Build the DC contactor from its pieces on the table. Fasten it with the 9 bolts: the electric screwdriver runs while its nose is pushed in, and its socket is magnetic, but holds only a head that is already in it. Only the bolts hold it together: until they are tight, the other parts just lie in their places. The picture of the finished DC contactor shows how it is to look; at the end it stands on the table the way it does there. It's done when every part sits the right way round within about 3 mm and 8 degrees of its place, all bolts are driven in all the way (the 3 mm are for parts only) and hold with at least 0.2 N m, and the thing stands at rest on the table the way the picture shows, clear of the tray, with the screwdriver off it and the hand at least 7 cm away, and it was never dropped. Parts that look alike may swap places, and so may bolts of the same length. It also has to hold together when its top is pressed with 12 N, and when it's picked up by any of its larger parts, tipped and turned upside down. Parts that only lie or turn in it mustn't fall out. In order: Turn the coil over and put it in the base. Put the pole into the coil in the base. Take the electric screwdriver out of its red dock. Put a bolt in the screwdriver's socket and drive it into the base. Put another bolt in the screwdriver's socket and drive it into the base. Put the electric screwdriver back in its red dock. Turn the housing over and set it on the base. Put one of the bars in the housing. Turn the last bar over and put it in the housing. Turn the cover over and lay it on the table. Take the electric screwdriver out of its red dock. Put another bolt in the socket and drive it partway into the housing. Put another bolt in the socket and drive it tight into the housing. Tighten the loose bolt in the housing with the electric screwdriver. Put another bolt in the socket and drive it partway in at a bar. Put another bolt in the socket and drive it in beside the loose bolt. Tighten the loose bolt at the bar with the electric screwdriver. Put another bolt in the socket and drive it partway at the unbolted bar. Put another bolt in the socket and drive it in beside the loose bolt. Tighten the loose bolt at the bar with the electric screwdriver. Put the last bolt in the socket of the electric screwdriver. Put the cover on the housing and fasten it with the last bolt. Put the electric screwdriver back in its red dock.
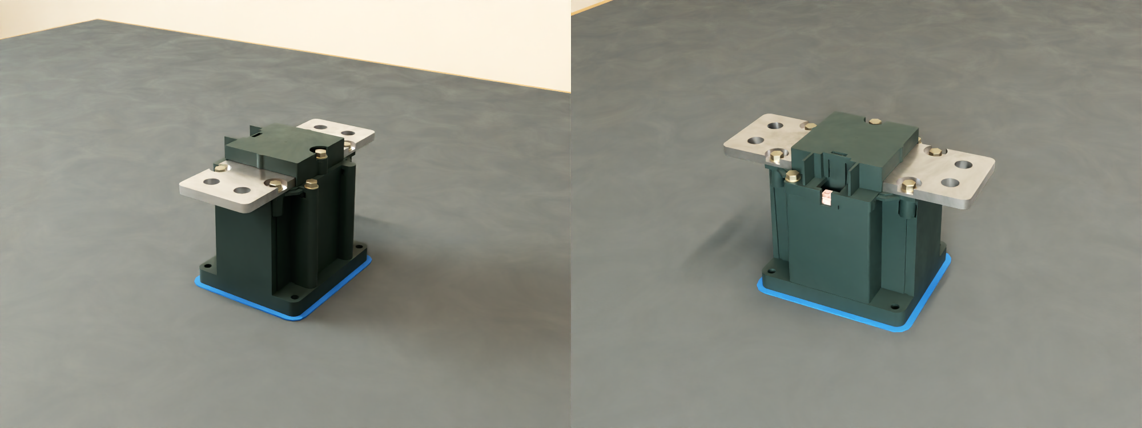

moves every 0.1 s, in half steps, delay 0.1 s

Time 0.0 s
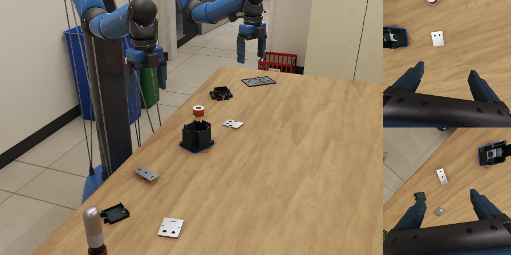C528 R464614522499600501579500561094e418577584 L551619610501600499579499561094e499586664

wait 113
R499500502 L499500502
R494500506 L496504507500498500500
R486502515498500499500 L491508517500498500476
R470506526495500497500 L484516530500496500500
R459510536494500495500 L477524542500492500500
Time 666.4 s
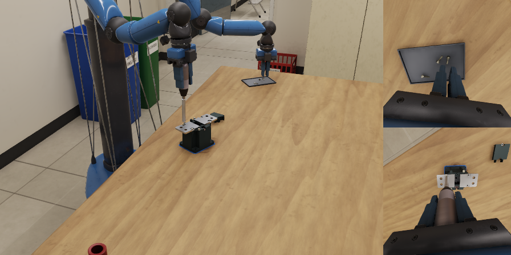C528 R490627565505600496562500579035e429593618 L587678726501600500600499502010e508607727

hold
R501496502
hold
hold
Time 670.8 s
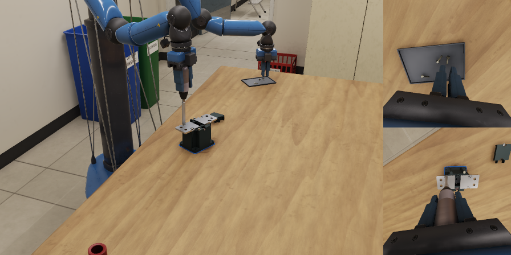C528 R490629564505600496562500579035e429593618 L587678726501600500600499502010e508607727

R500506500
R500510500
R500512500
R498512501
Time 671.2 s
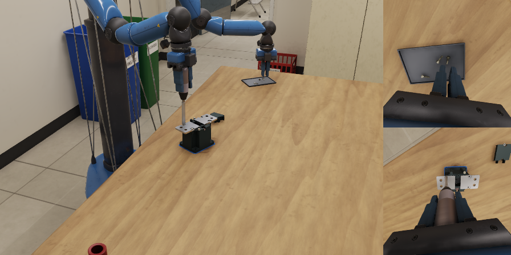C528 R490630565505600496562500579035e429593618 L587678726501600500600499502010e508607727

R498512499
hold
R500510500
hold
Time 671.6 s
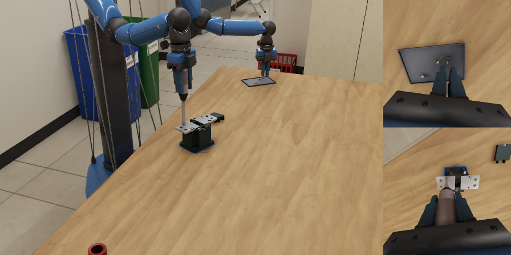C528 R490630564505600496562500579035e429593618 L587678726501600500600499502010e508607727

R500510500
hold
R500508500
hold
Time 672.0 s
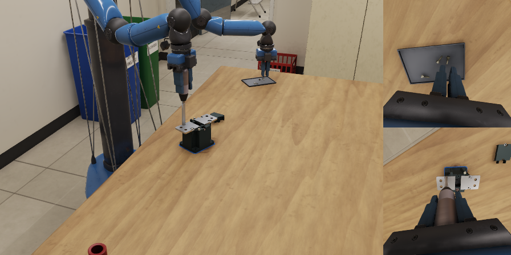C528 R490631564505600496562500579035e429593618 L587678726501600500600499502010e508607727

R500508500
R500508500499500498500
R500510500
hold
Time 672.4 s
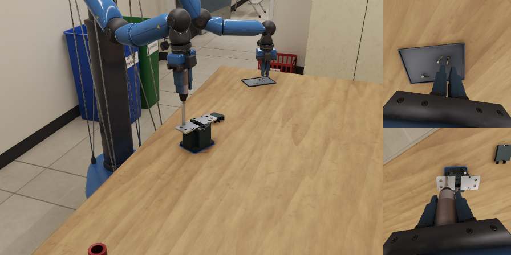C528 R490631565505600496561500579035e429593618 L587678726501600500600499502010e508607727

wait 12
R500506500
R500500500
R500490500
R500478500
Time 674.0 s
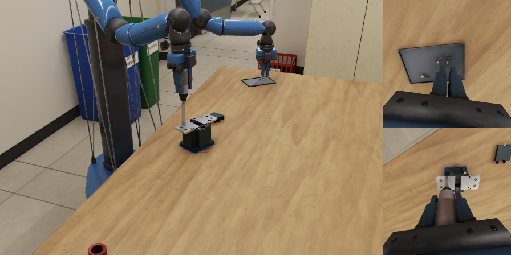C528 R490630565505600496561500579035e429594618 L587678726501600500600499502010e508607727

R500470500
R498470501
R498480501
hold
